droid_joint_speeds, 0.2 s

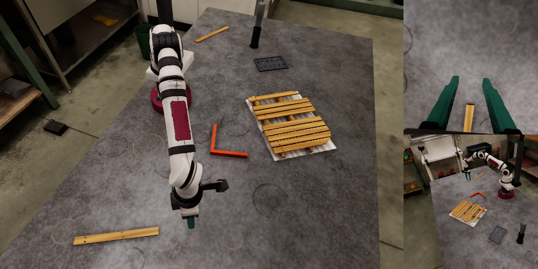R joints 57 58 61 -20 73 72, 286 -444 73, 0 1 -100, 50 -86 -1, 42. Camera 403 -648 745, -23 56 -79, 93 38 0

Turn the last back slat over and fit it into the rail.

[0.41, 0.10, -0.19, 0.00, 0.08, -0.42, 0.50]
